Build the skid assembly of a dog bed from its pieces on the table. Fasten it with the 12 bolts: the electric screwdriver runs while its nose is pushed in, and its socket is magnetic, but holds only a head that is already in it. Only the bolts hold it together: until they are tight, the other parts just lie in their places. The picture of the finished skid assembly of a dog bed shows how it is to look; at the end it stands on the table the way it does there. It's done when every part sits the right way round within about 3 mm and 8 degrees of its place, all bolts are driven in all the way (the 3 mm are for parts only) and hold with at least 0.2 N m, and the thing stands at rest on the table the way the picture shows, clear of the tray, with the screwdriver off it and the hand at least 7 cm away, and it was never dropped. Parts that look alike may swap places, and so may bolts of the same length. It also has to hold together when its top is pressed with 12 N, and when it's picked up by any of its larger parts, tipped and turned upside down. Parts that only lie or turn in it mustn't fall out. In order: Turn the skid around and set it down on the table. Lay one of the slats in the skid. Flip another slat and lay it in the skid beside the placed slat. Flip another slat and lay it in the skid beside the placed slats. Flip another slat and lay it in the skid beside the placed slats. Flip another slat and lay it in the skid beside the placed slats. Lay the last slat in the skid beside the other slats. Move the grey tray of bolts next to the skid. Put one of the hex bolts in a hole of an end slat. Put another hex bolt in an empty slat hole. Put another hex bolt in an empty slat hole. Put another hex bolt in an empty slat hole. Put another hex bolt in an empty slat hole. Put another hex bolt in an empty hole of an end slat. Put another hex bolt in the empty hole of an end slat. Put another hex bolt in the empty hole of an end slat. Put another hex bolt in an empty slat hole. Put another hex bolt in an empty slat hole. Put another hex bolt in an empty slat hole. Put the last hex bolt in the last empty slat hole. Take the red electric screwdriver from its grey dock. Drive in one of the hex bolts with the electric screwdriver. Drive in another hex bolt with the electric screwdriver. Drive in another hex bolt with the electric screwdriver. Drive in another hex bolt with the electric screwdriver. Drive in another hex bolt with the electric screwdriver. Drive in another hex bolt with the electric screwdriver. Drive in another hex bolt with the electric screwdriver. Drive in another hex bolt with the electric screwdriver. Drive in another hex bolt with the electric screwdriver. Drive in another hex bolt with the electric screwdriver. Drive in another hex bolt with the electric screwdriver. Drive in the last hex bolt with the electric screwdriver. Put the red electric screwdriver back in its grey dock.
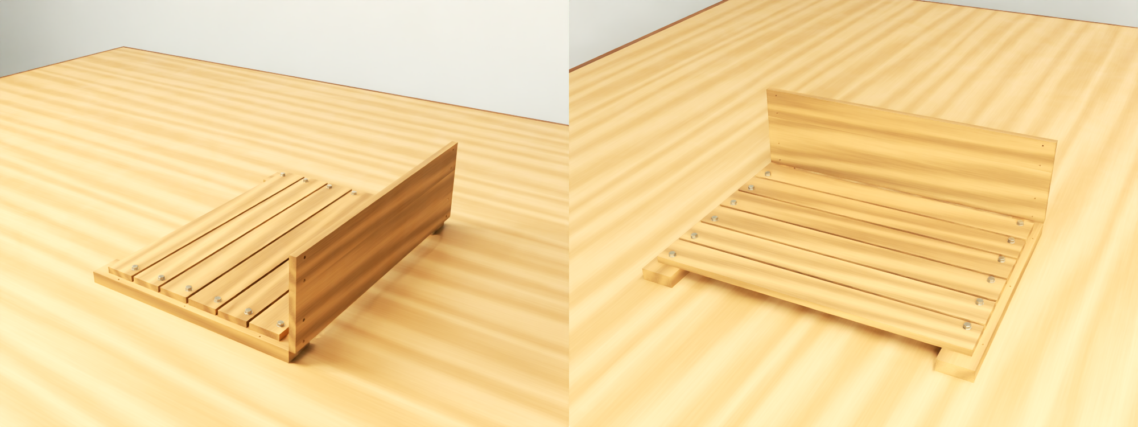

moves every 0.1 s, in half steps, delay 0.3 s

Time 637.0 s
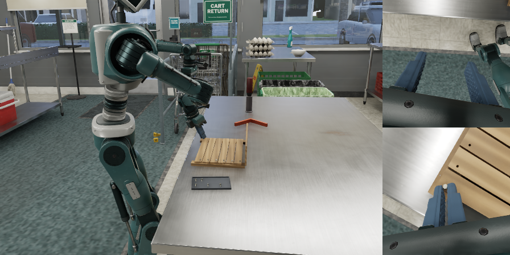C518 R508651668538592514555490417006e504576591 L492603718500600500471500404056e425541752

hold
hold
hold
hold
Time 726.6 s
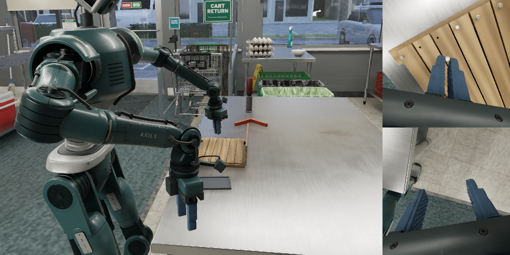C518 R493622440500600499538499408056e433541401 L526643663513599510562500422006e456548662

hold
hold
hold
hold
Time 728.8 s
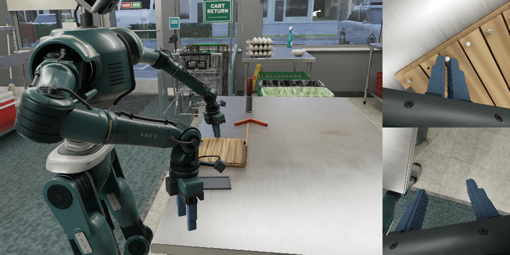C518 R493622440500600499538499408056e433541401 L526650666517598512559500419006e457550661

L503506503
L505506504
L505506504
L505506504
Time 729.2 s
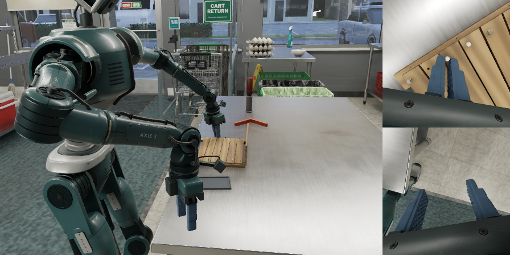C518 R493622440500600499538499408056e433541401 L526650666516598512559500419006e457550661

L503502503
L505502504
L506502505
L505502504504500495500
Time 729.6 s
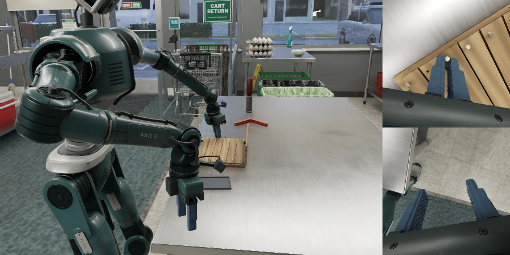C518 R493622440500600499538499408056e433541401 L527651666516598512559500419006e458551660

L503502503508500488500
L502504501510500485500
L499504502510500485500
L497504500510500485500
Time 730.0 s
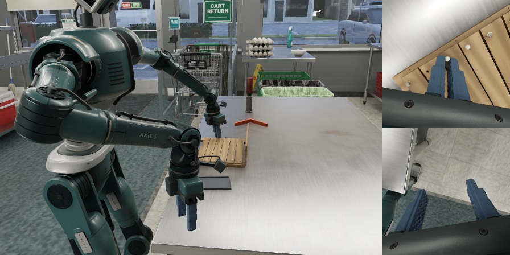C518 R493622440500600499538499408056e433541401 L527651666520597515559500419006e457551661

L498504499509500487500
L498502499505500491500
hold
hold
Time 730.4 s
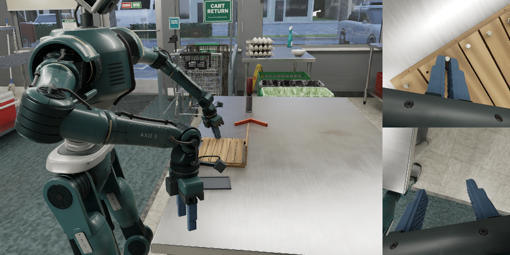C518 R493622440500600499538499408056e433541401 L527652666530593522559500419006e454550662

hold
hold
hold
hold
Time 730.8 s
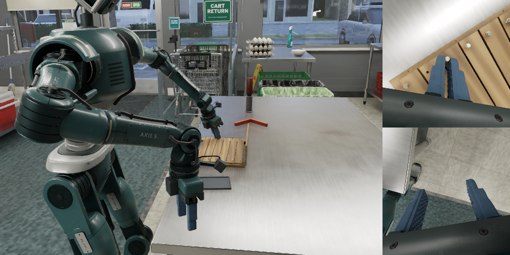C518 R493622440500600499538499408056e433541401 L527651666532592523559500419006e454550662

hold
hold
hold
hold
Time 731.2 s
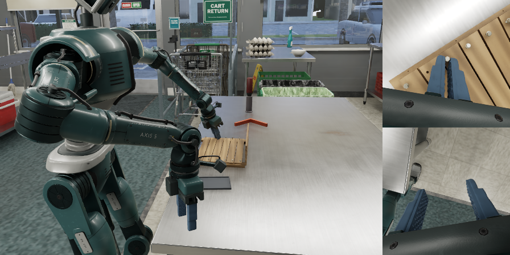C518 R493622440500600499538499408056e433541401 L527651666532592523559500419006e454550662

hold
hold
hold
hold
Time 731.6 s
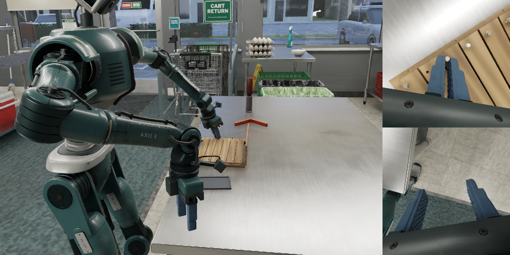C518 R493622440500600499538499408056e433541401 L527651666532592523559500419006e454550662

hold
L500500500500500500514
L500500500500500500507
hold
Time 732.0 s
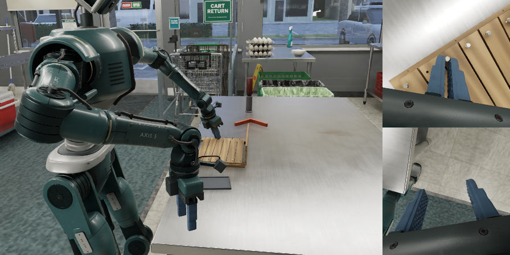C518 R493622440500600499538499408056e433541401 L527651666532592523559500419006e454550662

hold
L500494500500498500500
L500476500499496504500
L498464493496494507500
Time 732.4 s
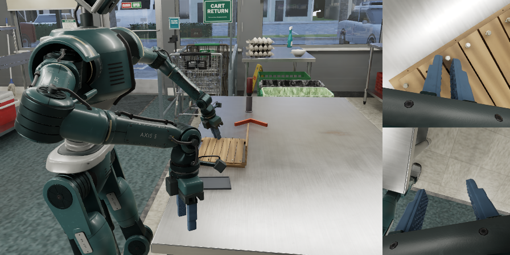C518 R493622440500600499538499408056e433541401 L527651666532592523559500419013e454550662

L491470468490488512500
L484482444484480518504
L485490429482478521500
L483496422479478521500
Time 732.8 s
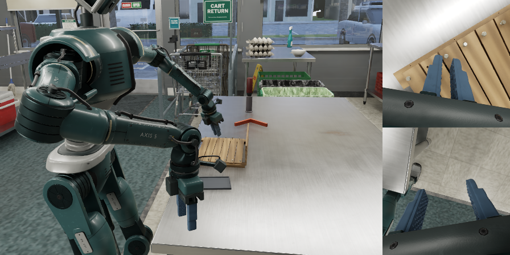C518 R493622440500600499538499408056e433541401 L525646663525594521563500423013e453547663

L480496419479478519500e519502493
L477498419479480519500
L476496421477478517500
L476498421477478517500
